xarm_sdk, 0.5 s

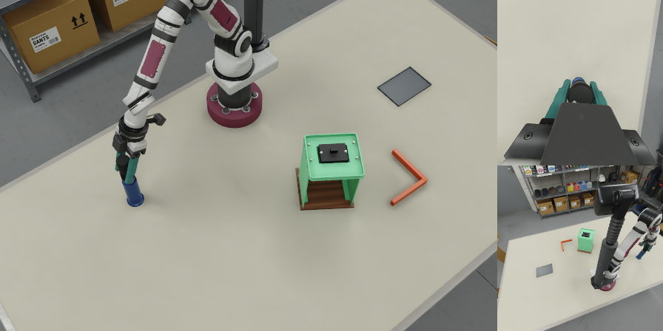R 98 -423 907, 0 -35 -94, -100 0 0, 38. Camera 899 -643 2135, -43 33 -84, 61 79 0
arm.set_servo_cartesian([98.0, -423.3, 906.9, 179.9, -20.7, -89.7])
arm.set_gripper_position(405)

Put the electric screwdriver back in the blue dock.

arm.set_servo_cartesian([98.0, -422.2, 910.6, 180.0, -20.9, -89.7])
arm.set_gripper_position(600)
